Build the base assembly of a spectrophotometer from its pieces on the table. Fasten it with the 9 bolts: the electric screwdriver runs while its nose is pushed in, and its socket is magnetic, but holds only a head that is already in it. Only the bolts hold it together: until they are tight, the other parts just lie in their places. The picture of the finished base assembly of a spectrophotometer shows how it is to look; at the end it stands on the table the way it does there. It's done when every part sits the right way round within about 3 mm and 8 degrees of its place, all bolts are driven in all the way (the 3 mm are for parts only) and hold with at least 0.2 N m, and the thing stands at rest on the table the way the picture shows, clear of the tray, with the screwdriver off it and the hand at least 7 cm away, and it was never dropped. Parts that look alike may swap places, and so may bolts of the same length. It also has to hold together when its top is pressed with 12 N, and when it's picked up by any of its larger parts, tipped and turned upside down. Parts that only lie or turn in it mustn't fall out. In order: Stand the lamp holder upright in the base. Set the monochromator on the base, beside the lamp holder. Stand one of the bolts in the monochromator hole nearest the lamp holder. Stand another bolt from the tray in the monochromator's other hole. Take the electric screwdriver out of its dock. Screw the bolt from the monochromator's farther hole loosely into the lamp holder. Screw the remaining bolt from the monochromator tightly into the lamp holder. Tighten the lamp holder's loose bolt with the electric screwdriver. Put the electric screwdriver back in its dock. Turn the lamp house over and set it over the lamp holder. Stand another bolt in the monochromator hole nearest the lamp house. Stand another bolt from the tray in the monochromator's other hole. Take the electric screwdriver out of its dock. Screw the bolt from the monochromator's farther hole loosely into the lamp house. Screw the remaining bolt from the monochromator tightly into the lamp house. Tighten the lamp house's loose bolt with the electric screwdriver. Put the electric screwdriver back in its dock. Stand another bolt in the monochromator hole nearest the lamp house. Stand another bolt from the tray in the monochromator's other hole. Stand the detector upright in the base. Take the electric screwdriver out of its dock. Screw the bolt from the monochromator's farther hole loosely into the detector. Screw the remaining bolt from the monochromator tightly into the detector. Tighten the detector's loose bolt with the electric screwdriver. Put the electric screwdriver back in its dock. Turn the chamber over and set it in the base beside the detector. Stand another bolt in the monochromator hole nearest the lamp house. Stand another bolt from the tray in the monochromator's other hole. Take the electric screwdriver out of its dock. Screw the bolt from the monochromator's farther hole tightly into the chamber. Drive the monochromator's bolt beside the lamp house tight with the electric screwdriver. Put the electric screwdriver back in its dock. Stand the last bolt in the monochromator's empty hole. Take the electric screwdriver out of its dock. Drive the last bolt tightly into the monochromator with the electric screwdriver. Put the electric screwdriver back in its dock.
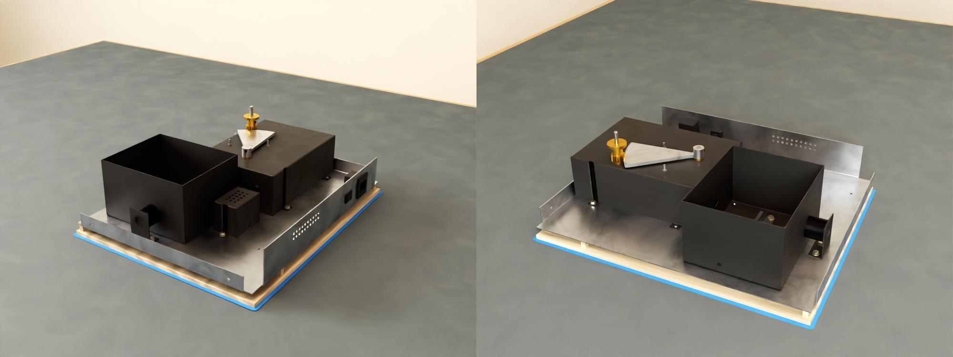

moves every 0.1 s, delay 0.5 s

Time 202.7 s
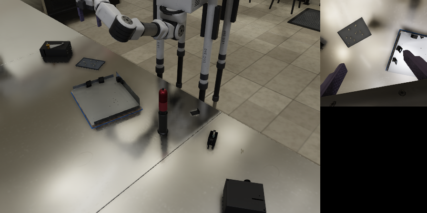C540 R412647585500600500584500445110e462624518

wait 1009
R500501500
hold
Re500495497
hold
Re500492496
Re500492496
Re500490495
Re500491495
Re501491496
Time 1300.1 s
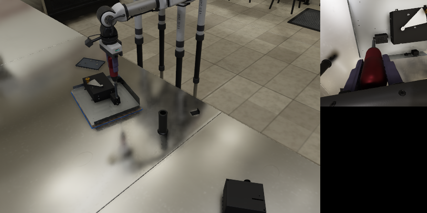C540 R450663502499600502440498580035e528595547

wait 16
R501499500
hold
hold
hold
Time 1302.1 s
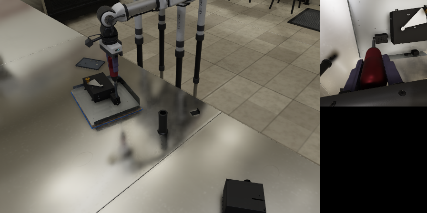C540 R450663502499600502440498580035e528595547

hold
hold
hold
hold
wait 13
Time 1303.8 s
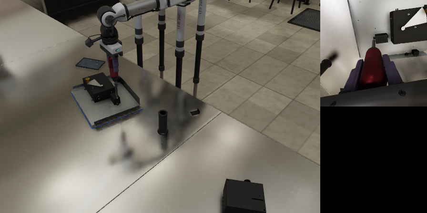C540 R450663502499600502440498580035e528595547

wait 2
R500500500
R500502500
R500505500e501509500
R500507500
R501508500
R500508500e500510501
R500510501
R500510500e500513501
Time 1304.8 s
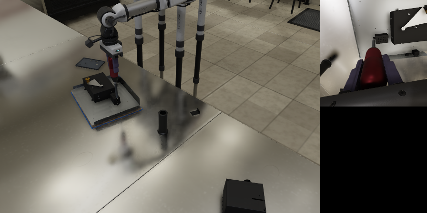C540 R450664502499600502440498580035e528595547

R500508500
R500508501
R500506500e500508501
R500505500
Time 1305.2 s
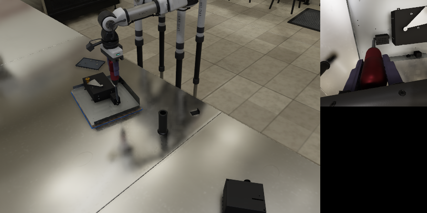C540 R450669502499600502440498580035e529600547

R500502500
R500500500
hold
R500500500
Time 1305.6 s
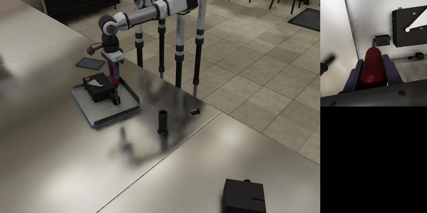C540 R450673502499600502440498580035e529604547

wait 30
R500498500
R500496500
R500495500
R500497500
hold
hold
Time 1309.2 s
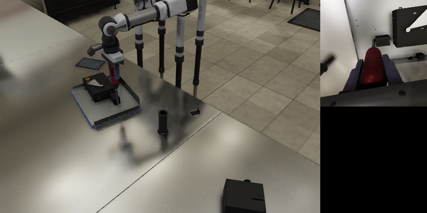C540 R450673502499600502440498580035e529606547

hold
hold
hold
hold
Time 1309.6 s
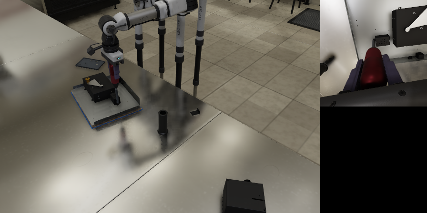C540 R450672502499600502440498580035e529605547

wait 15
R500499501500500501500
hold
hold
R500499501
hold
hold
hold
hold
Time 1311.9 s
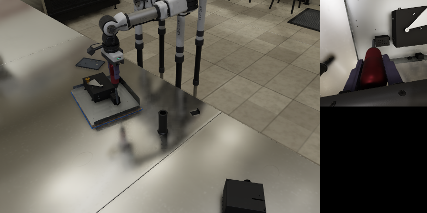C540 R450673502498600502440498580035e529606547

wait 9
R500501500
R500504500
R500506500e500508500
R500504500
R500501500
R500500500
hold
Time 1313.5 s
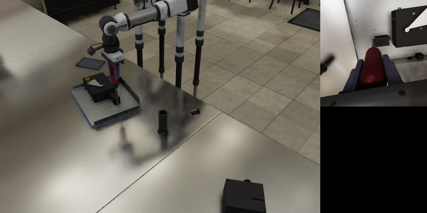C540 R450673502498600502440498580035e529606547

hold
hold
hold
hold
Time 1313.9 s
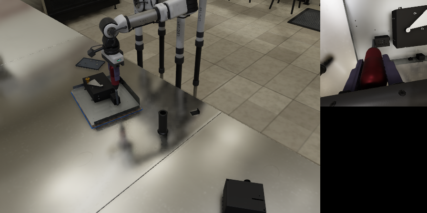C540 R450675503498600502440498580035e529608547

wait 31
R500501500
R500504500
R500505500
hold
hold
hold
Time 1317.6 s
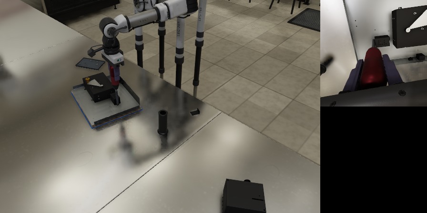C540 R450675503498600502440498580035e529608547

hold
hold
hold
hold
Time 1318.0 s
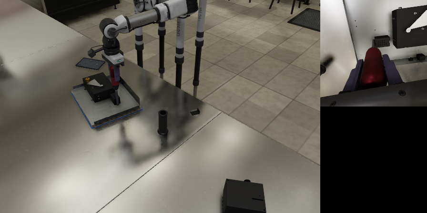C540 R450675503498600502440498580035e529608547

hold
hold
hold
hold
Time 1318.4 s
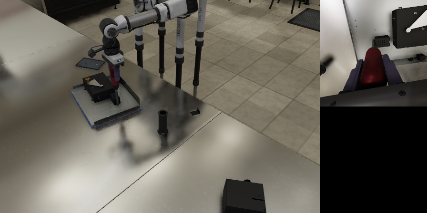C540 R450675503498600502440498580035e529608547

hold
hold
hold
hold
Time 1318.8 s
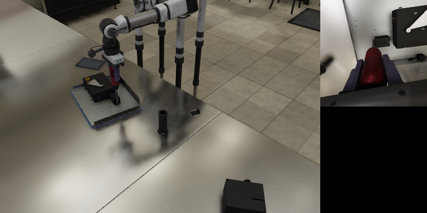C540 R450675503498600502440498580035e529608547

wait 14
R500499500
R500493500
R500484500e500485500
R500475500e500475499
R500474500e500474499
R500481500e500480499
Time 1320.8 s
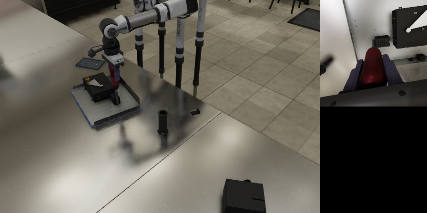C540 R450675503498600502440498580035e529608547

R500489500
hold
hold
hold
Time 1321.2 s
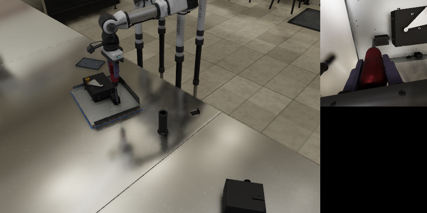C540 R450671502498600502440498580035e529603547

hold
R500498500
hold
hold
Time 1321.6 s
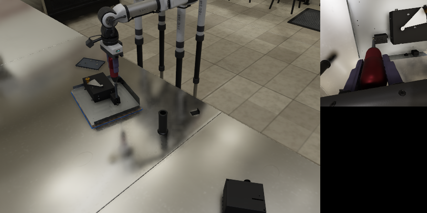C540 R450664503498600502440498580035e529597547

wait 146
R501497500500501500500
R501496502500504500500
R500494506500509500500
R499494510499514500500
R498494515499520500500
R497494519499525500500
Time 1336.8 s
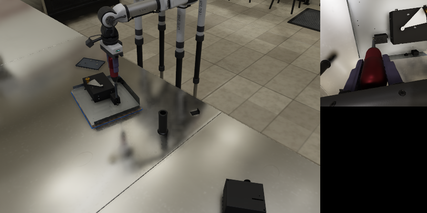C540 R450664502498600502440498580035e529597547

R497495521500527500500
R497496520500527500500
R497496520500527501500
R496496521499527501500
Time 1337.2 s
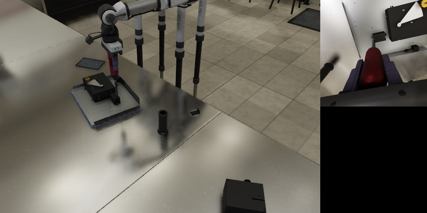C540 R450662505499600501451498587035e530597548

R496496522499527500500
R496498522500526500500
R496502521500525500500
R498508518499523500500
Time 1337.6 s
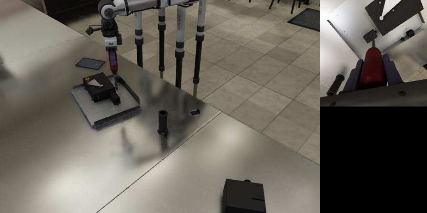C540 R449661512499600501483499599035e532597550

R498513514500517500500
R498514509500511500500
R499512504
R500508501500502501500
